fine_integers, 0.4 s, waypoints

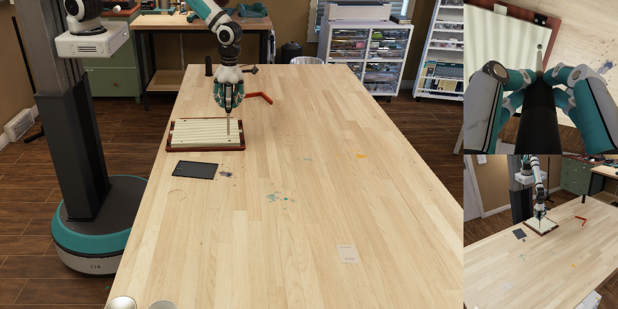R 640 -276 946, -2 -1 -100, -57 -82 2, 24, tips 0 -22 146, 19 -7 146, 11 15 146, -12 16 146, -21 -8 146. Base. Camera 685 -1567 1505, -2 86 -52, 100 3 0
63956,-27637,94611,29824,-9388,-270,2429,0,-2219,14568,1913,-746,14620,1137,1478,14594,-1191,1555,14601,-2072,-805,14615,0,0,0

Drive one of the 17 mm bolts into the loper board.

64365,-27512,93758,29823,-9387,-281,980,100,682,12573,-1187,85,12608,-1052,-1431,11893,1077,-1659,11407,1524,103,12013,12,3,5
